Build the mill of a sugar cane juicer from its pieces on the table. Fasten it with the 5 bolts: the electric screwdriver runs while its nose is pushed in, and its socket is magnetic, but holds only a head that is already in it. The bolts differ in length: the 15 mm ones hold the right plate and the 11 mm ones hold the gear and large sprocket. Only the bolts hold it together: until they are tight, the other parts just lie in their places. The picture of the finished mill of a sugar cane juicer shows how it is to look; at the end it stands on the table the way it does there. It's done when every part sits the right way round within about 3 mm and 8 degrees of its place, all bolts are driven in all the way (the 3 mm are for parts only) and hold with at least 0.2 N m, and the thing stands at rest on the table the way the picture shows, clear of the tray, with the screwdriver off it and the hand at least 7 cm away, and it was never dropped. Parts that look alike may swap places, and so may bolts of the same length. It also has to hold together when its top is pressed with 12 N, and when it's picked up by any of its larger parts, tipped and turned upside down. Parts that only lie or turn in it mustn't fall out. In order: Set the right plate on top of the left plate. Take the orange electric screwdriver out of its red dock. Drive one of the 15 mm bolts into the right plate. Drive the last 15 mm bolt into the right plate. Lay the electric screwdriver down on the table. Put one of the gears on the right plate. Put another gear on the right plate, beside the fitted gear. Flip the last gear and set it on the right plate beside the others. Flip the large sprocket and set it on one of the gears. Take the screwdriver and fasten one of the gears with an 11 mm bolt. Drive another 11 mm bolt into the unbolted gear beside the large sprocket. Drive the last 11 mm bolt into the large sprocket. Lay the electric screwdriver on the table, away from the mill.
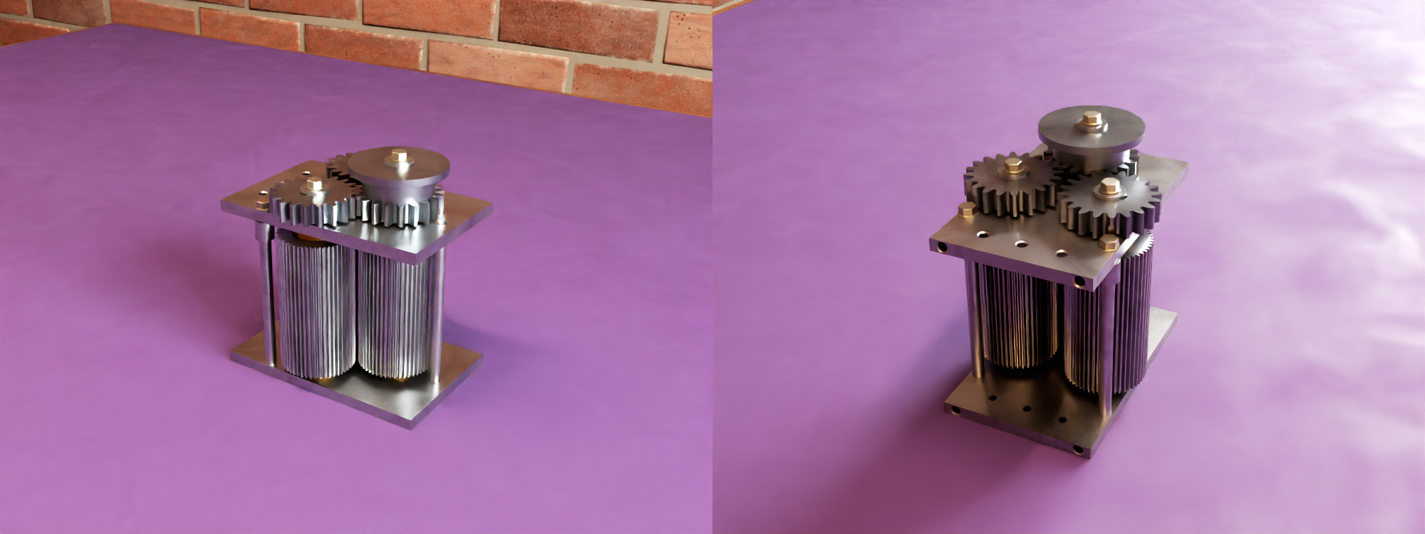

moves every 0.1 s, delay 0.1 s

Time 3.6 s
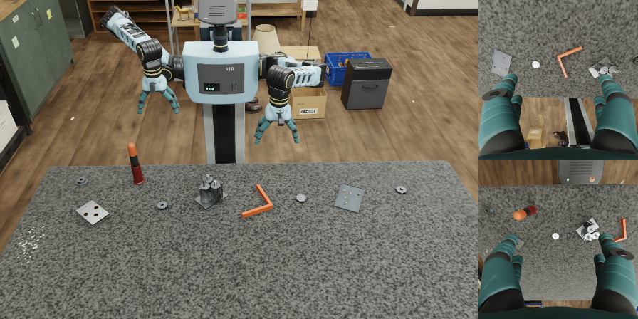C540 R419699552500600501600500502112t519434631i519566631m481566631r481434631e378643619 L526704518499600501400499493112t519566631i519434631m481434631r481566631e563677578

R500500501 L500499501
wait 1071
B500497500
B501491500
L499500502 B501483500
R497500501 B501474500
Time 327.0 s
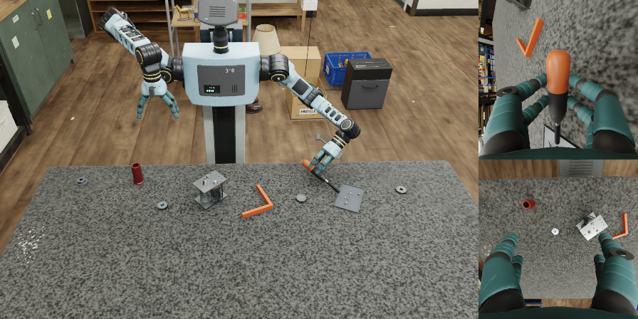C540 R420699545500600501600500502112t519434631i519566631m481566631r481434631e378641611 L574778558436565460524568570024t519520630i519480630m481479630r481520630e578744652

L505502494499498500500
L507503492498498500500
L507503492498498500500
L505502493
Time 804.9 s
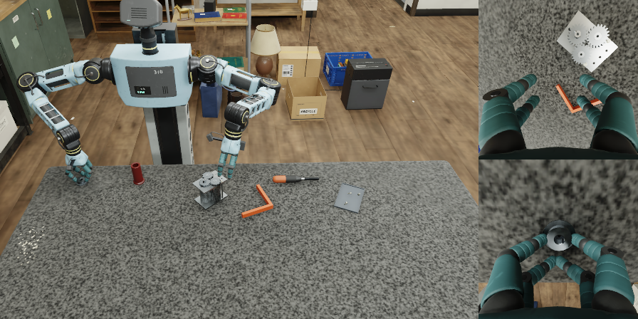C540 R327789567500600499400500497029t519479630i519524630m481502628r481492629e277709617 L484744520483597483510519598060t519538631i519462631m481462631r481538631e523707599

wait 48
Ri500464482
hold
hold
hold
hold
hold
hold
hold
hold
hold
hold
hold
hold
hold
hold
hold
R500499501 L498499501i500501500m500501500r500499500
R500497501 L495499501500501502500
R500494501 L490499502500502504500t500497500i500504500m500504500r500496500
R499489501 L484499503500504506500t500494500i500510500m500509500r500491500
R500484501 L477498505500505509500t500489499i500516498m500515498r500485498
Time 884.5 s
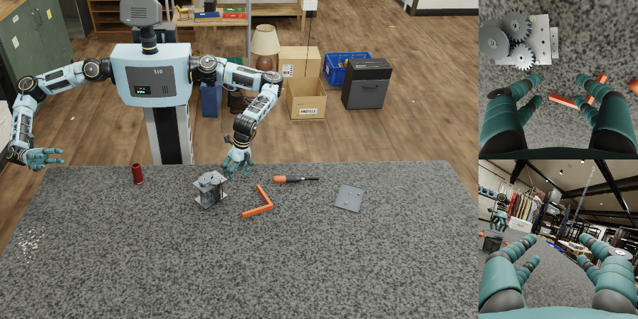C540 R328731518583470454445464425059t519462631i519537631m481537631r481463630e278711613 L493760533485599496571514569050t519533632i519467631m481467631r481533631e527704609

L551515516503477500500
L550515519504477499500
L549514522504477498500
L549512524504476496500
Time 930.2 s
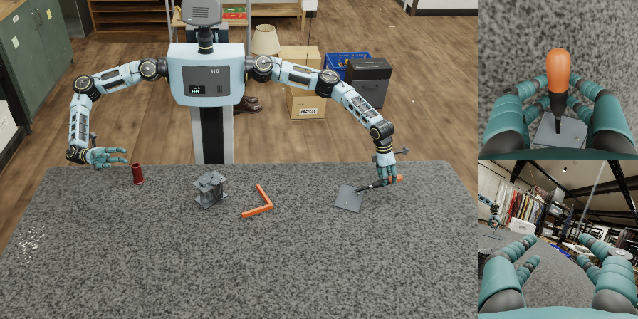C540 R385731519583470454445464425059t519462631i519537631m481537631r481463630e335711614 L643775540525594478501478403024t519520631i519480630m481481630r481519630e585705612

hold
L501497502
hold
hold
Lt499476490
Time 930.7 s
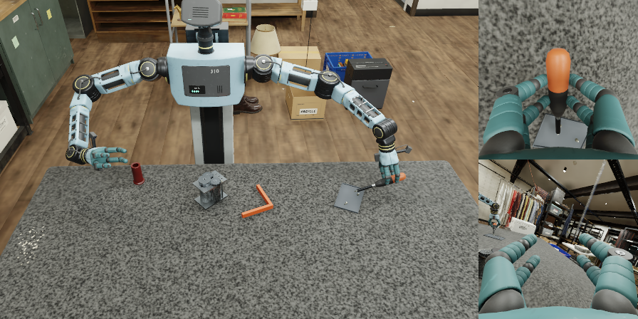C540 R385731519583470454445464425059t519462631i519537631m481537631r481463630e335711614 L645774540525594478501478403024t519520631i519480630m481481630r481519630e585706611

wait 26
Lr499466481
Lr499466481
Lr499466481
Lm499534482r499466481
Lm499534482r499466481
Lm499534482r499466481
Lm499534482r499466481
Lm499534482r499466481
Lm499534482r499466481
Lm499534482r499466481
Li499537478m499534482r499466481
Li499537478m499534482r499466481
Li499537478m499534482r499466481
Li499537478m499534482r499466481
Li499537478m499534482r499466481
Li499537478m499534482r499466481
Li499537478m499534482r499466481
Li499537478m499534482r499466481
Li499537478m499534482r499466481
Li499537478m499534482r499466481
Li499537478m499534482r499466481
Li499537478m499534482r499466481
Li499537478m499534482r499466481
Li499537478m499534482r499466481
Li499537478m499534482r499466481
Li499537478m499534482r499466481
Li499537478m499534482r499466481
Li499537478m499534482r499466481
Li499537478m499534482r499466481
Li499537478m499534482r499466481
Li499537478m499534482r499466481
Li499537478m499534482r499466481
Li499536478m499534482r499466481
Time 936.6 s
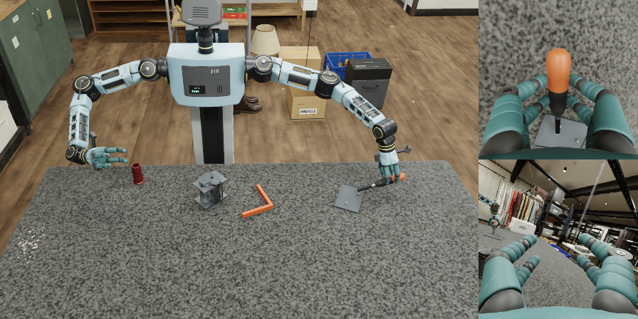C540 R385731519583470454445464425059t519462631i519537631m481537631r481463630e335711614 L645774540525594478501478403024t518520631i519480630m481481630r481519630e585706611

Li499536478m499534482r499466481
Li499537478m499534482r499466481
Li499537478m499534482r499466481
Lt500476489i499537478m499534482r499466481
Li499536478m499534482r499466481
Li499536478m499534482r499466481
Li499537478m499534482r499466481
Li499537478m499534482r499466481
Li499537478m499534482r499466481
Li499536478m499534482r499466481
Li499536478m499534482r499466481
Li499537479m499534482r499466481
Li499537479m499534482r499466481
Li499537478m499534482r499466481
Li499537478m499534482r499466481
Li499537478m499534482r499466481
Li499536479m499534482r499466481
Li499536479m499534482r499466481
Li499537479m499534482r499466481
Li499537479m499534482r499466481
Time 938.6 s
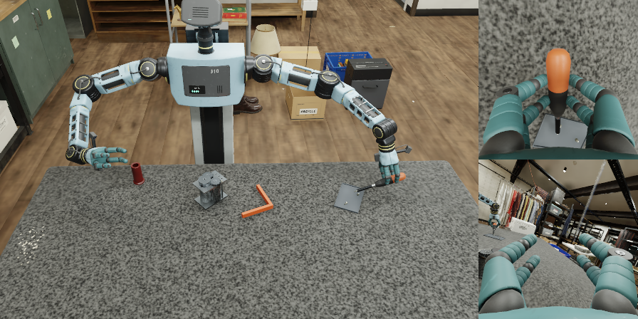C540 R385731519583470454445464425059t519462631i519537631m481537631r481463630e335711614 L645774540525594478501478403024t518520631i519480630m481481630r481519630e585706611

Li499537479m499534482r499466481
Li499537478m499534482r499466481
Li499537478m499534482r499466481
Li499537479m499534482r499466481
Li499536479m499534482r499466481
Li499536479m499534482r499466481
Li499537479m499534482r499466481
Li499537479m499534482r499466481
Li499537479m499534482r499466481
Li499537479m499534482r499466481
Li499537479m499534482r499466481
Li499537479m499534482r499466481
Li499537479m499534482r499466481
Li499537479m499534482r499466481
Li499537479m499534482r499466481
Li499537479m499534482r499466481
Li499537479m499534482r499466481
Li499537479m499534482r499466481
Li499537479m499534482r499466481
Li499537479m499534482r499466481
Li499537479m499534482r499466481
Li499537479m499534482r499466481
Li499537479m499534482r499466481
Li499537479m499534482r499466481
Li499537479m499534482r499466481
Li499537479m499534482r499466481
Li499537479m499534482r499466481
Li499537479m499534482r499466481
Li499537479m499534482r499466481
Li499537479m499534482r499466481
Li499537479m499534482r499466481
Li499537479m499534482r499466481
Li499537479m499534482r499466481
Li499537479m499534482r499466481
Li499537479m499534482r499466481
Li499537479m499534482r499466481
Li499537479m499534482r499466481
Li499537479m499534482r499466481
Li499537479m499534482r499466481
Li499537479m499534482r499466481
Li499537479m499534482r499466481
Li499537479m499534482r499466481
Li499537479m499534482r499466481
Li499537479m499534482r499466481
Li499537479m499534482r499466481
Li499537479m499534482r499466481
Li499537479m499534482r499466481
Li499537479m499534482r499466481
Li499537479m499534482r499466481
L499497501i499537479m499534482r499466481
L499494501i499537479m499534482r499466481
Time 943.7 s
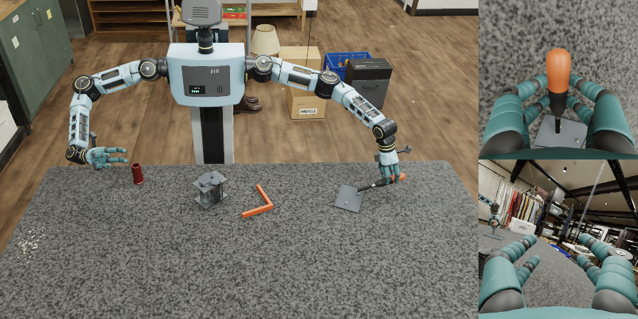C540 R385731519583470454445464425059t519462631i519537631m481537631r481463630e335711614 L645774540525594478501478403024t518520631i519480630m481481630r481519630e585706611

L499490501i499537479m499534482r499466481
L496484499500502501500i499537479m499534482r499466481
L491480497500504502500i499537479m499534482r499466481
L481482494499509503500i499537479m499534482r499466481
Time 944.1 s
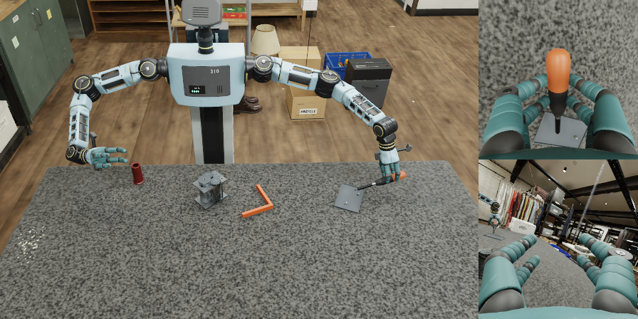C540 R385731519583470454445464425059t519462631i519537631m481537631r481463630e335711614 L644771540525594478500478403024t518520631i519480630m481481630r481519630e585705611

L471488491499514505500i499537479m499534482r499466481
L461493488498519506500i499537479m499534482r499466481
L455495485498521507500i499537479m499534482r499466481
L452495484497522507500i499537479m499534482r499466481
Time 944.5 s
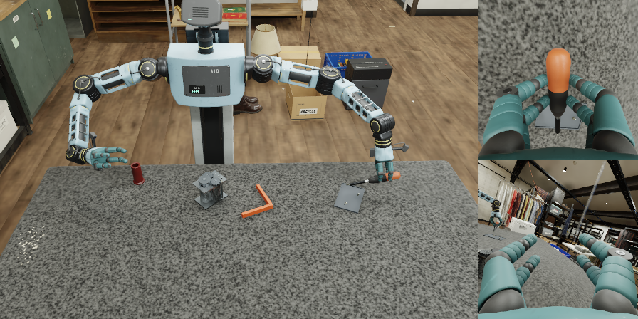C540 R385731519583470454445464425059t519462631i519537631m481537631r481463630e335711614 L634767536516595474485476404024t518520631i519480630m481481630r481519630e586703614

L451495485497523507500i499537479m499534482r499466481
L451496486497523507500i499537479m499534482r499466481
L451497486497524507500i499537479m499534482r499466481
L452496486496524507500t501476490i499537479m499534482r499466481
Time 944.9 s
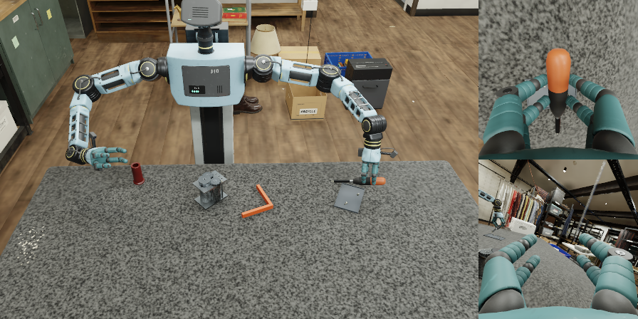C540 R385731519583470454445464425059t519462631i519537631m481537631r481463630e335711614 L616766530500595468460471413024t518520631i519480630m481481630r481519630e587702617

L452494487495524507500i499537479m499534482r499466481
L452494488495523507500i499537479m499534482r499466481
L451495489494523506500i499537478m499533482r499466481
L451495489494523506500i499537478m499533482r499466481
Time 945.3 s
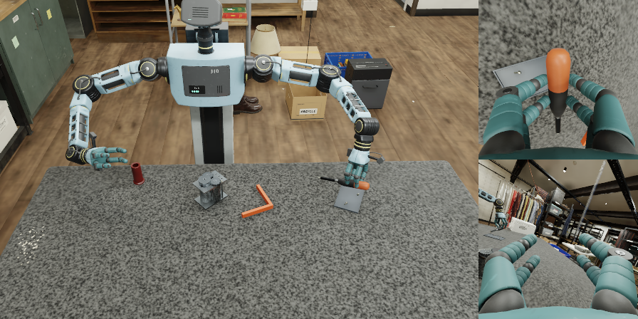C540 R385731519583470454445464425059t519462631i519537631m481537631r481463630e335711614 L602765526486593466443464427024t519520631i519480630m481481630r481519630e587702617

L451493489493523506500i499537478m499533482r499466481
L450492490493523506500i499537478m499533482r499466481
L450491492493523506500i499537478m499533482r499466481
L450491494492522506500i499537478m499533482r499466481
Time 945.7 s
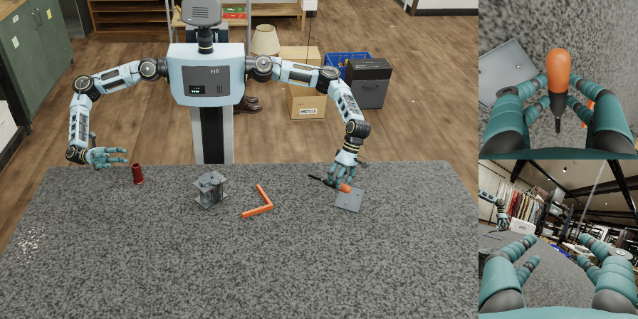C540 R385731519583470454445464425059t519462631i519537631m481537631r481463630e335711614 L585763522471589465428455447024t519520631i519480630m481481630r481519630e586703616

L451490495492522506500i499537478m499533482r499466481e499501494
L452489496491522507500i499537478m499533482r499466481
L452487497491522506500i499537478m499533482r499466481
L452487497491522506500i499537478m499533482r499466481
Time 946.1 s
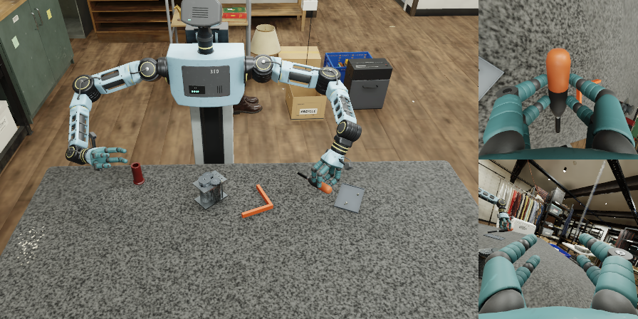C540 R385731519583470454445464425059t519462631i519537631m481537631r481463630e335711614 L566759520454582466420445475024t519520631i519480630m481481630r481519630e586703614

L451487497490522506500i499537478m499533482r499466481
L452487498490521507500i499537478m499533482r499466481
L453487498489521507500i499537478m499533482r499466481
L454486500489520507500i499537478m499533482r499466481
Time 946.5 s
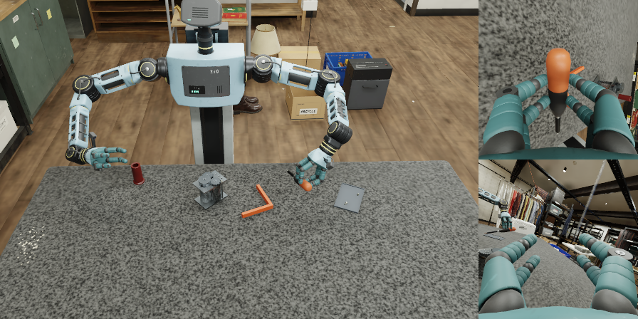C540 R385731519583470454445464425059t519462631i519537631m481537631r481463630e335711614 L552756519443576470420439499024t519520631i519480630m481481630r481519630e585705612

L455485501488520507500i499537478m499533482r499466481
L456484503488520507500i499537478m499533482r499466481
L457484503488520507500t499475489i499537478m499533482r499466481
L457484504487520507500i499537478m499533482r499466481
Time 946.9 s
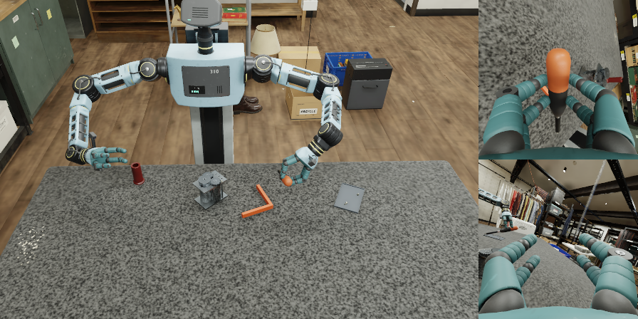C540 R385731519583470454445464425059t519462631i519537631m481537631r481463630e335711614 L536751519431567475428435525024t519520631i519480630m481481630r481519630e584707609

L456483505487519507500t500476489i499537478m499533482r499466481
L457483506487518507500i499537478m499534482r499467481
L458482506487518508500i499537478m499534482r499467481e493506487
L461481507486518508500i499537478m499533482r499467481
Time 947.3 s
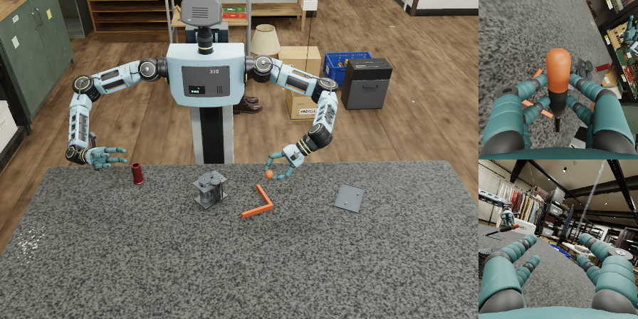C540 R385731519583470454445464425059t519462631i519537631m481537631r481463630e335711614 L521746520421559482441436550024t519520631i519480630m481481630r481518630e582710605

L462481507486518509500i499537478m499533482r499467481
L462480508485517509500i499537478m499533482r499467481
L462480508485517509500i499537478m499533482r499467481
L462479509485517509500i499537478m499533482r499467481
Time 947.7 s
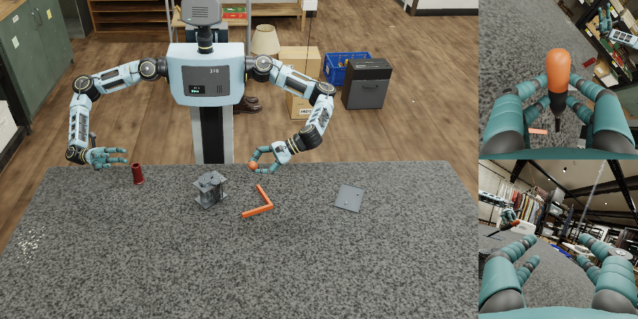C540 R385731519583470454445464425059t519462631i519537631m481537631r481463630e335711614 L508739522413548490460442571024t519520631i519480630m481481630r481518630e580713601

L463478508485516509500i499537478m499533482r499467481
L465479508485516510500i499537478m499533482r499467481
L467478507485515510500m499533482r499467481
L468479507485515511500r499467481
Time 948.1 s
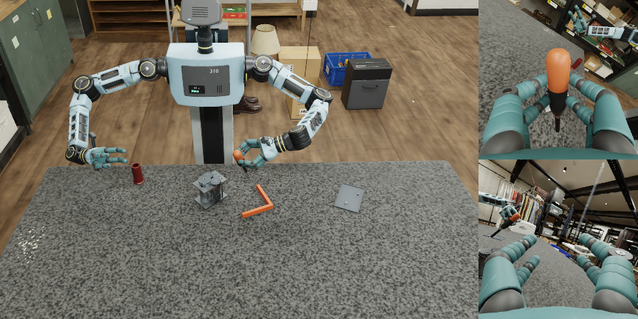C540 R385731519583470454445464425059t519462631i519537631m481537631r481463630e335710614 L495732524407538500481453586024t519520631i519480630m481481630r481518630e576716596

L468479508485515511500
L468480510484514512500
L469482511484514512500
L471483511484513512500e483509485
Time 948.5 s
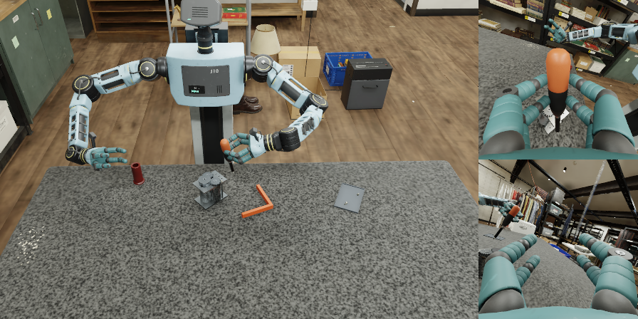C540 R385731519583470454445464425059t519462631i519537631m481537631r481463630e335710614 L483725527404527511502469595024t519520631i519480630m481481630r481518630e570721590

L473484510484513512500
L477488508486512511500t499476490
L481494506487510511500
L488505505491507508500
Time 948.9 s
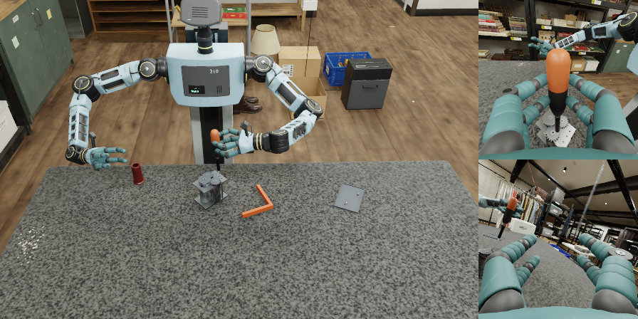C540 R385731519583470454445464425059t519462631i519537631m481537631r481463630e335711614 L473720530404516522521490597024t519520631i519480630m481481630r481518630e563725584

L495515504
L499519503
L501518502
L501513501
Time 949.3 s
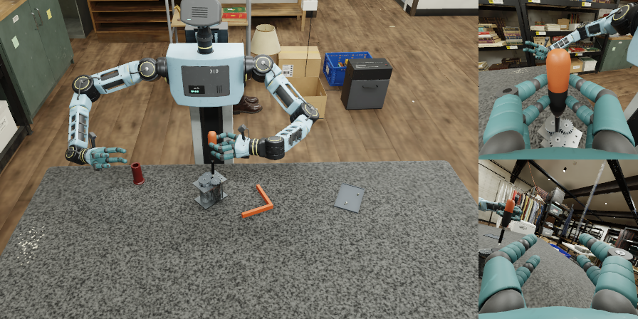C540 R385731519583470454445464425059t519462631i519537631m481537631r481463630e335710614 L472725530404513525524495597024t519520631i519480630m481481630r481518630e561728584

L501510501
hold
L501502501
hold
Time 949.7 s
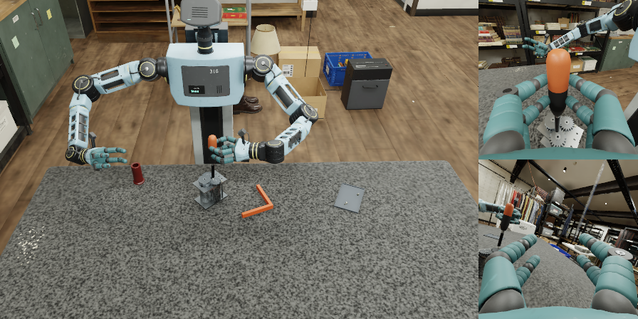C540 R385731519583470454445464425059t519462631i519537631m481537631r481463630e335711614 L472728530404513525524495597024t519520631i519480630m481481630r481518630e560729585

hold
hold
hold
hold
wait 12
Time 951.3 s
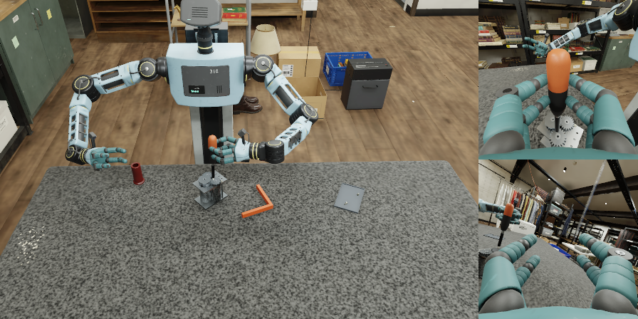C540 R385731519583470454445464425059t519462631i519537631m481537631r481463630e335711614 L472728530404513525524495597024t519520631i519480630m481481630r481518630e560729585

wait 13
Lr499467482
hold
hold
hold
hold
Lr499467482
Lr499467482
Lr499467482
Lr499467482
Li499537478r499467482
Li499537478r499467482
Li499537478m499533482r499467482
Li499537478m499533482r499467482
Li499537478m499533482r499467482
Li499537478m499533482r499467482
Li499537478m499533482r499467482
Li499537478m499533482r499467482
Li499537478m499533482r499467482
Li499537478m499533482r499467482
Li499537478m499533482r499467482
Li499537478m499533482r499467482
Li499537478m499533482r499467482
Li499537478m499533482r499467482
Li499537478m499533482r499467482
Li499537478m499533482r499467482
Li499537478m499533482r499467482
Li499537478m499533482r499467482
Li499537478m499533482r499467482
Li499537478m499533482r499467482
Li499537478m499533482r499467482
Li499537478m499533482r499467482
Li499537478m499533482r499467482
Li499537478m499533482r499467482
Li499537478m499533482r499467482
Li499537478m499533482r499467482
Li499537478m499533482r499467482
Li499537478m499533482r499467482
Li499537478m499533482r499467482
Li499537478m499533482r499467482
Li499537478m499533482r499467482
Li499537478m499533482r499467482
Li499537478m499533482r499467482
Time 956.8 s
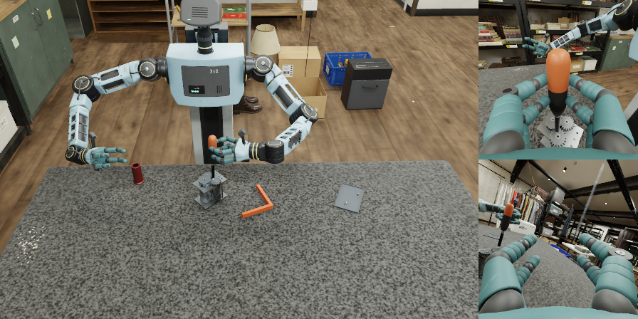C540 R385731519583470454445464425059t519462631i519537631m481537631r481463630e335711614 L472728530404513525524495597024t518520631i519480630m481481630r481518630e560729585

Li499537478m499533482r499467482
Li499537478m499533482r499467482
Li499537478m499533482r499467482
Li499537478m499533482r499467482
Li499537478m499533482r499467482
Li499537478m499533482r499467482
Li499537478m499533482r499467482
Li499537478m499533482r499467482
Li499537478m499533482r499467482
Li499537478m499533482r499467482
Li499537478m499533482r499467482
Li499537478m499533482r499467482
Li499537478m499533482r499467482
Li499537478m499533482r499467482
Li499537478m499533482r499467482
Li499537478m499533482r499467482
Li499537478m499533482r499467482
Li499537478m499533482r499467482
Li499537478m499533482r499467482
Li499537478m499533482r499467482
Li499537478m499533482r499467482
Li499537478m499533482r499467482
Li499537478m499533482r499467482
Li499537478m499533482r499467482
Li499537478m499533482r499467482
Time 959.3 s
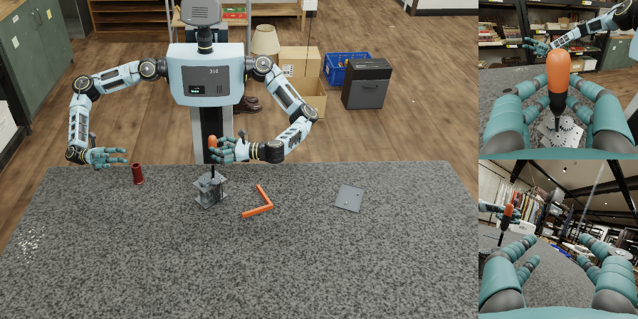C540 R385731519583470454445464425059t519462631i519537631m481537631r481463630e335711614 L472728530404513525524495597024t518520631i519480630m481481630r481518630e560729585

Li499537478m499533482r499467482
Li499537478m499533482r499467482
Li499537478m499533482r499467482
Li499537478m499533482r499467482
Li499537478m499533482r499468482
L501500501499500499500i499537478m499533482r499468482
L502501502499500498500i499537478m499533482r499467482
L503502502i499537478m499533482r499467482
L503501502500500498500i499537478m499533482r499468482
Li499537478m499533482r499468482
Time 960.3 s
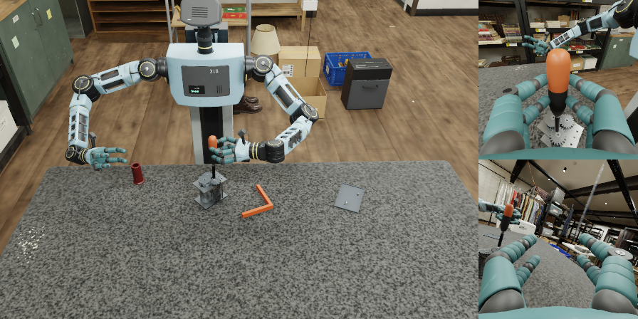C540 R385731519583470454445464425059t519462631i519537631m481537631r481463630e335711614 L472729530404515525524495597024t518520631i519480630m481481630r481518630e561729585

Lt500475489i499537478m499533482r499468482
Li499537478m499533482r499468482
Li499537478m499533482r499468482
Li499537478m499533482r499468482
Li499537478m499533482r499468482
Li499537478m499533482r499468482
Li499537478m499533482r499468482
Li499537478m499533482r499468482
Li499537478m499533482r499468482
Li499537478m499533482r499468482
Li499537478m499533482r499468482
Li499537478m499533482r499468482
Li499537478m499533482r499468482
Li499537478m499533482r499468482
Li499537478m499533482r499468482
Li499537478m499533482r499468482
Li499537478m499533482r499468482
Li499537478m499533482r499468482
Li499537478m499533482r499468482
Li499537478m499533482r499468482
Li499537478m499533482r499468482
Li499537478m499533482r499468482
Li499537478m499533482r499468482
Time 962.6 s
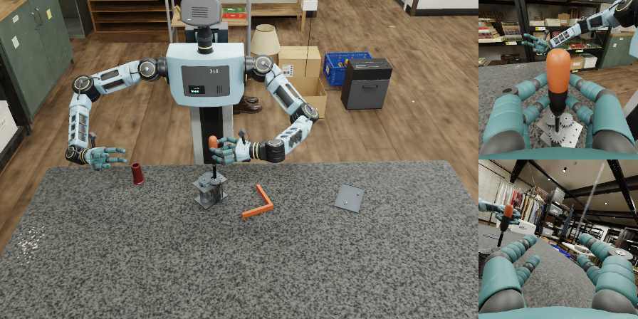C540 R385731519583470454445464425059t519462631i519537631m481537631r481463630e335711614 L472729530404516525524494597024t519520631i519480630m481481630r481518630e561729585

Li499537478m499533482r499468482
Li499537478m499533482r499468482
Li499537478m499533482r499468482
Li499537478m499533482r499468482
Li499537478m499533482r499468482
Li499537478m499533482r499468482
Li499537478m499533482r499468482
Li499537478m499533482r499468482
Li499537478m499533482r499468482
Li499537478m499533482r499468482
Li499537478m499533482r499468482
Li499537478m499533482r499468482
Li499537478m499533482r499468482
Li499537478m499533482r499468482
Li499537478m499533482r499468482
Li499537478m499533482r499468482
Li499537478m499533482r499468482
Li499537478m499533482r499468482
Li499537478m499533482r499468482
Li499537478m499533482r499468482
Li499537478m499533482r499468482
Li499537478m499533482r499468482
Li499537478m499533482r499468482
Li499537478m499533482r499468482
Li499537478m499533482r499468482
Li499537478m499533482r499468482
Li499537478m499533482r499468482
Li499537478m499533482r499468482
Li499537478m499533482r499468482
Li499537478m499533482r499468482
Li499537478m499533482r499468482
Li499537478m499533482r499468482
Li499537478m499533482r499468483
Li499537478m499533482r499468483
Li499537478m499533482r499468482
Li499537478m499533482r499468482
Li499537478m499533482r499468483
Li499537478m499533482r499468483
Li499537478m499533482r499468483
Li499537478m499533482r499468483
